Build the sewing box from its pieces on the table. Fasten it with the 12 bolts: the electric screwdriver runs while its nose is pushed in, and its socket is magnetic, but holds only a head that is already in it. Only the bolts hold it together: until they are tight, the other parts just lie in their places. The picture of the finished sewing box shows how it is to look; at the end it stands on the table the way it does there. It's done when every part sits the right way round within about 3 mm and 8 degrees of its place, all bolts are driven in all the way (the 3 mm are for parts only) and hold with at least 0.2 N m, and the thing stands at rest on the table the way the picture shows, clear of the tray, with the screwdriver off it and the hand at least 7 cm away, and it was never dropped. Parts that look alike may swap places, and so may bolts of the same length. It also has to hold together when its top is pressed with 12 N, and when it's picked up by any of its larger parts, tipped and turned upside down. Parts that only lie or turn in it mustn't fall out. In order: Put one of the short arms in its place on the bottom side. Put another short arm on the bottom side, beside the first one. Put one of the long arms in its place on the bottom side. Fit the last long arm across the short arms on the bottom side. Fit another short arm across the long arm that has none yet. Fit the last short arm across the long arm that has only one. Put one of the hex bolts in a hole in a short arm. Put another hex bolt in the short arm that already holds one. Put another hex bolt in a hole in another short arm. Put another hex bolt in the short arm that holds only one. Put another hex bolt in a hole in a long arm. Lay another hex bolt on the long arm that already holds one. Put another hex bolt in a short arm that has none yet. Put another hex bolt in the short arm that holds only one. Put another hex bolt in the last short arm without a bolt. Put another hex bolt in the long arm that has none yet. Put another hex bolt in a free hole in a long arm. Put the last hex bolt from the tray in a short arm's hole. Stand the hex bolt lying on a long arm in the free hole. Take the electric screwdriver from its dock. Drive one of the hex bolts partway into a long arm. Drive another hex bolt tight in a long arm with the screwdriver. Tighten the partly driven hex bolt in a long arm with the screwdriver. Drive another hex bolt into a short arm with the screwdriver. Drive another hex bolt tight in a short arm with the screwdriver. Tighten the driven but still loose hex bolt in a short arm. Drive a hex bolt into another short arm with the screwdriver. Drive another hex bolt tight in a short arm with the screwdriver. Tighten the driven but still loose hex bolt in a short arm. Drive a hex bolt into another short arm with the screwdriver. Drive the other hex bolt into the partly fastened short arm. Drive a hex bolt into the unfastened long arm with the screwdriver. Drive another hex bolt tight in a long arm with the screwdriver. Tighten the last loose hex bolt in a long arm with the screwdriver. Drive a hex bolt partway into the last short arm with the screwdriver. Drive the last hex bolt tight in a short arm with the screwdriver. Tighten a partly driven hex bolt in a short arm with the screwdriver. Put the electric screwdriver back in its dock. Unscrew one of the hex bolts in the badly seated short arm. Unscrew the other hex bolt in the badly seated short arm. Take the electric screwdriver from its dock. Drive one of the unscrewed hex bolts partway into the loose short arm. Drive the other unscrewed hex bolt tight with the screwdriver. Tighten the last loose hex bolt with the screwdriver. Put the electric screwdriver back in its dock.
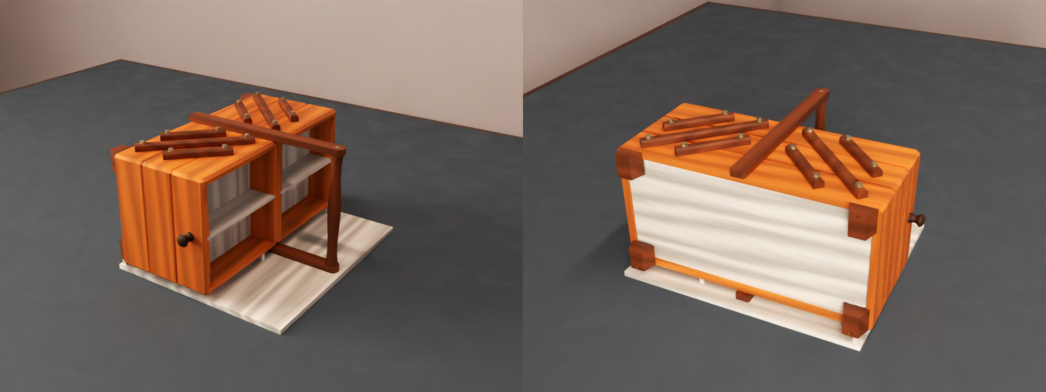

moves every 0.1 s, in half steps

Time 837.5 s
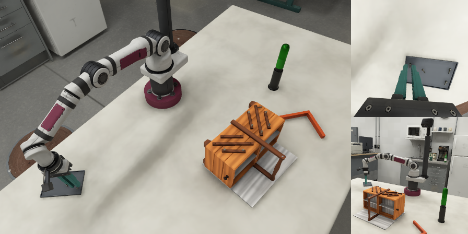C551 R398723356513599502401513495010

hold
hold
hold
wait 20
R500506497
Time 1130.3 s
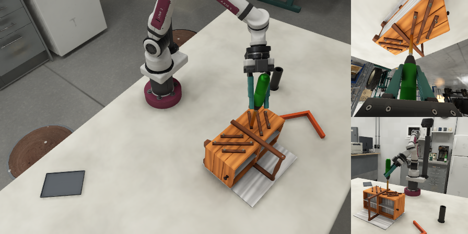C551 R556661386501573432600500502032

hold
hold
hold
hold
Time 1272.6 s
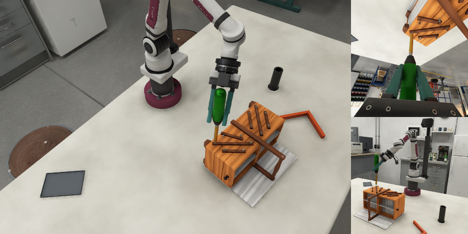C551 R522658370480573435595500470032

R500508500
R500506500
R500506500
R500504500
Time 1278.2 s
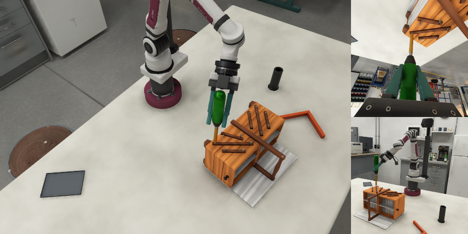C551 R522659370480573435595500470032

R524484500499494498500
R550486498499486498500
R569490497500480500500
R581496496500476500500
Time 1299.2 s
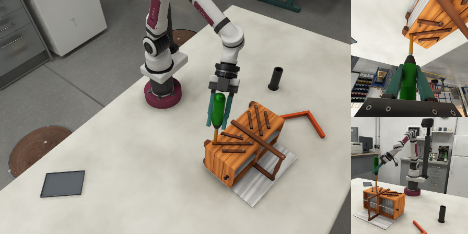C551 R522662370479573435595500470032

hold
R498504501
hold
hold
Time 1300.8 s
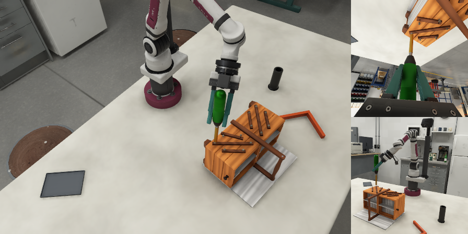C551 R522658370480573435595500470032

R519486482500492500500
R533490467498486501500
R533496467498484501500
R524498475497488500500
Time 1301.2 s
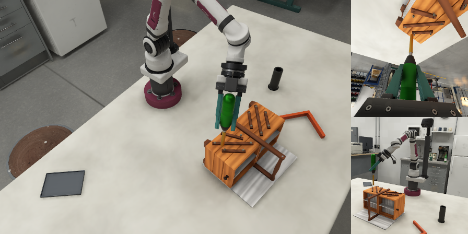C551 R528657364485573433598501479032

R512500486
hold
R502498499500498500500
hold
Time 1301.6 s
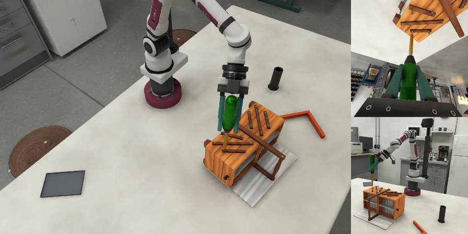C551 R529657363487573433598500481032

hold
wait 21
R500502500
R502508499502500499500
R502510499
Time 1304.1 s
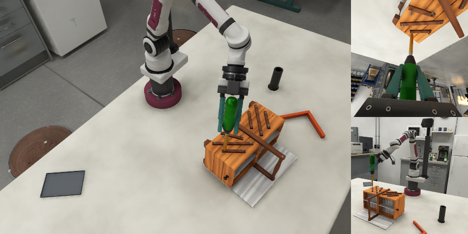C551 R529658363487573433598500481032

R500508497
R502506499
R500504500
R501504502
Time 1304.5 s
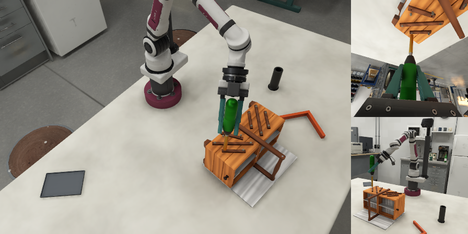C551 R529659362487573433598500481032

R501504502
R501504502
hold
hold
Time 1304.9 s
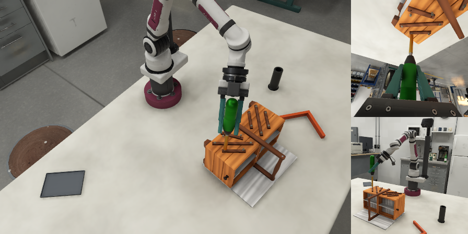C551 R529659363487573433598500481032

hold
hold
hold
hold
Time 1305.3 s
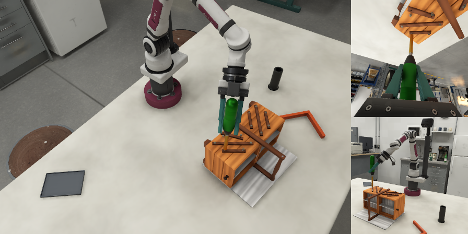C551 R529659363487573433598500481032

hold
hold
hold
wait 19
R498504501
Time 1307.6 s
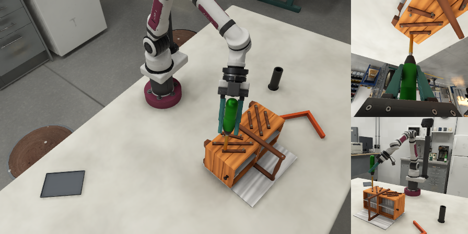C551 R529659363487573433598500481032

R498506501
R497508500
R497510500
hold
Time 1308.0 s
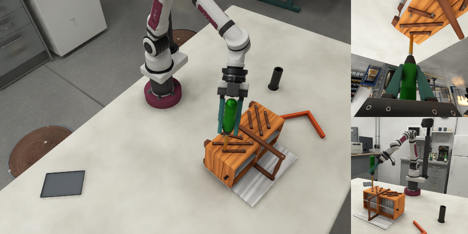C551 R529660363487573433598500481032

R500508500
R499510498
hold
hold
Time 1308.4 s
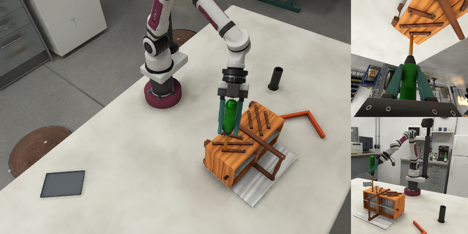C551 R529660363487573433598500481032

hold
hold
hold
hold
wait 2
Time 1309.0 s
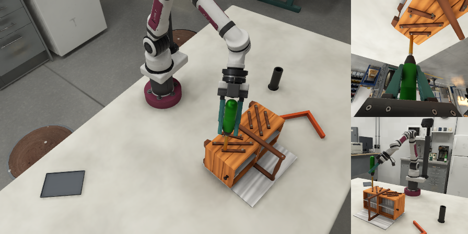C551 R529660363487573433598500481032

hold
hold
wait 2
R500508500
hold
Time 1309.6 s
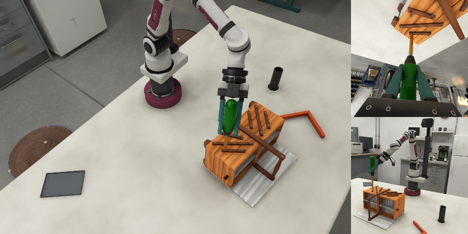C551 R529660363487573433598500481032

hold
R497508500
hold
R499508498
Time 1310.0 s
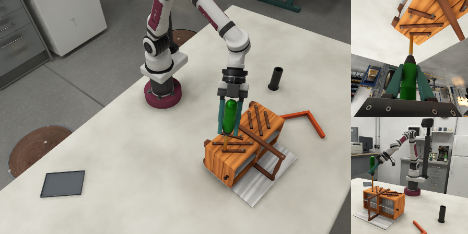C551 R529661363487573433598500481032

hold
hold
hold
hold
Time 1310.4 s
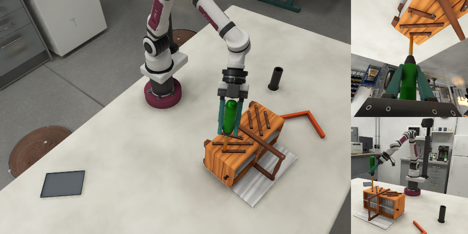C551 R529661363487573433598500481032

hold
R500504500
R500502500
R499498498
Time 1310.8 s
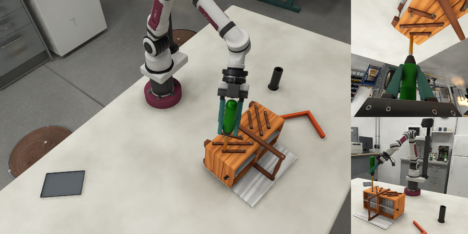C551 R529661363487573433598500481032

R499492498
R499490498
R500488500
R501486502
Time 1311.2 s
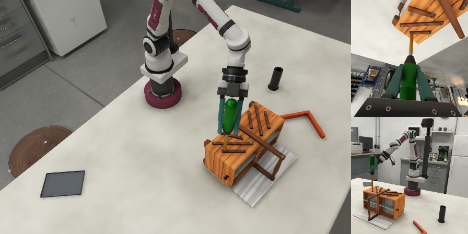C551 R529659362487573433598500481032

R504486502
R519486499500494500500
R539488499500486500500
R554492500500480500500
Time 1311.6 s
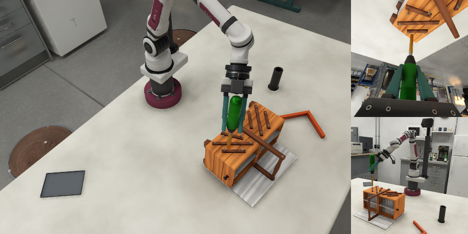C551 R533657362490573433599500485032

R562496500500478500500
R553500499499482498500
R536502499499486498500
R519500499
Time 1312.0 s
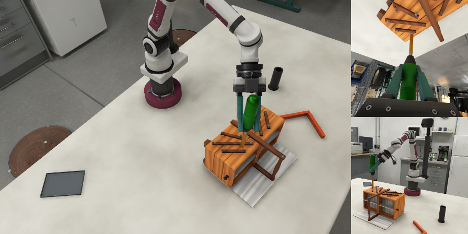C551 R544657362499573432600500498032

hold
hold
hold
hold
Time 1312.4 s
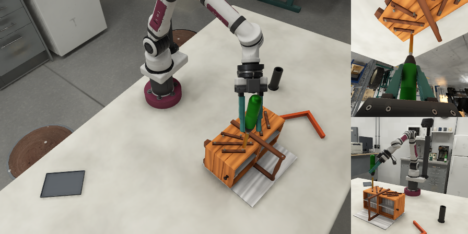C551 R545657362500573432600500499032

hold
hold
hold
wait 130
R500502500
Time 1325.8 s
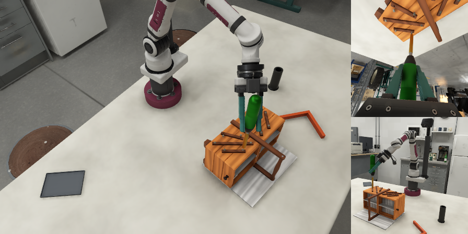C551 R545657362500573432600500499032

R499508498
R498512497501500502500
R499508496
R500506497
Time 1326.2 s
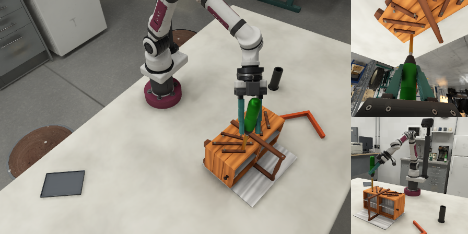C551 R544659362499573432600500499032

R500504500
R498502501
R500502503
R501502504
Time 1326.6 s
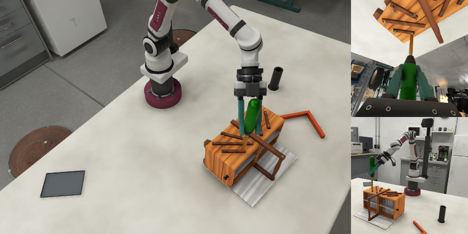C551 R544659362499573432600500499032

hold
R500502503502500499500
hold
R500498500
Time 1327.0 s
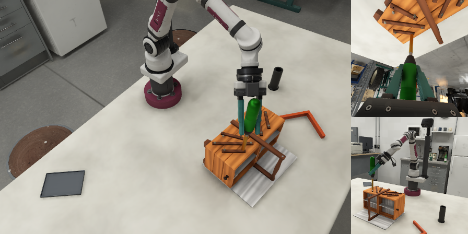C551 R544660362499573432600500499032

hold
hold
hold
hold
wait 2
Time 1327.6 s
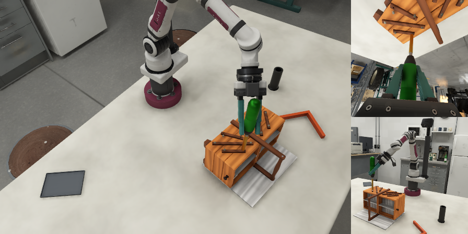C551 R544660362499573432600500499032

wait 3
R500500500
R500504500
R500506500
hold
R500506500
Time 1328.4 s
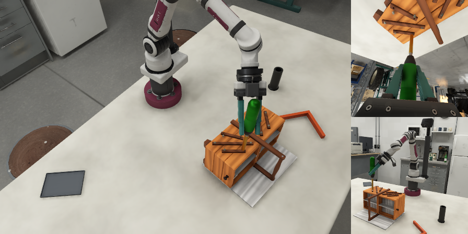C551 R544660362499573432600500499032

R500508500
hold
hold
hold
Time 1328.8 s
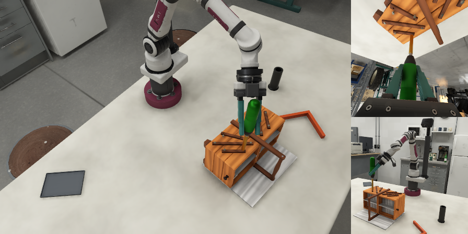C551 R544660362499573432600500499032

hold
hold
hold
hold
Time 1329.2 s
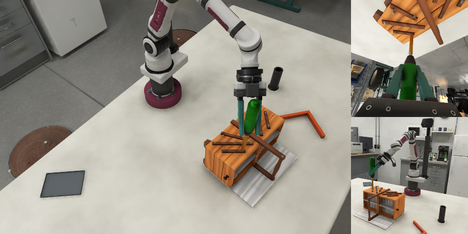C551 R544660362499573432600500499032

hold
hold
hold
R500506500
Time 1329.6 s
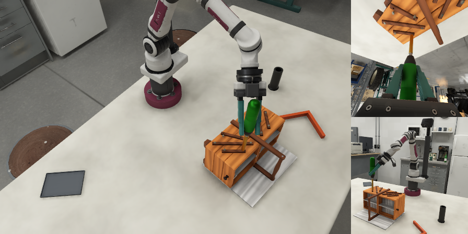C551 R544661362499573432600500499032

hold
R499508498
hold
hold
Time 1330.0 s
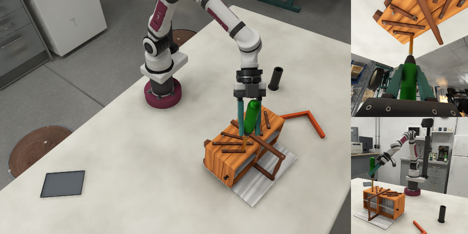C551 R544661362500573432600500499032

R500506500
hold
hold
hold
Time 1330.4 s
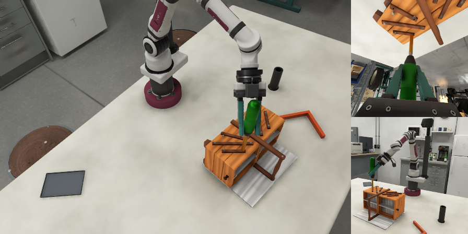C551 R544661362499573432600500499032

hold
hold
hold
hold
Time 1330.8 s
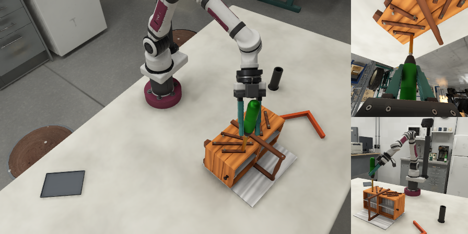C551 R544661362500573432600500499032

hold
hold
R499506498
hold
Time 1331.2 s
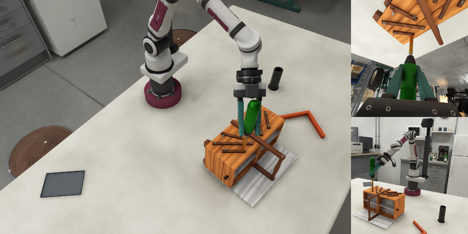C551 R544661362500573432600500499032

R500506500
hold
hold
hold
